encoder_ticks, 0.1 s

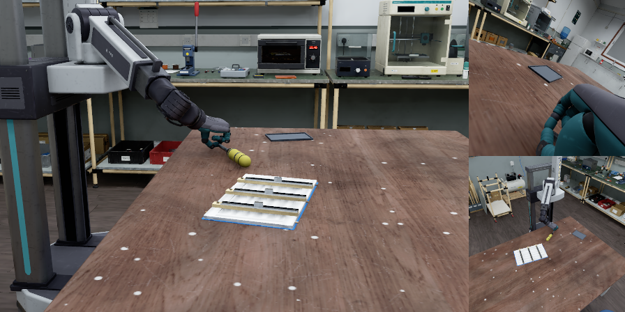R joints 43 65 45 57 -74 -95, 500 -194 770, 12 32 -94, 81 52 28, 0, tips 18 43 103, 20 53 103, 7 33 70, -8 29 64, -17 31 57. Torso joints 645. Base. Camera 720 -1755 1165, -11 96 -26, 99 11 0
2542,2790,45,2701,1205,966,0,18,43,103,20,53,103,7,33,70,-8,29,64,-17,31,57,645,0,0,2048

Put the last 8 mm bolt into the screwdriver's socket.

2557,2771,49,2757,1190,914,0,18,49,99,21,49,100,7,33,70,-8,30,63,-16,31,57,645,0,0,2048
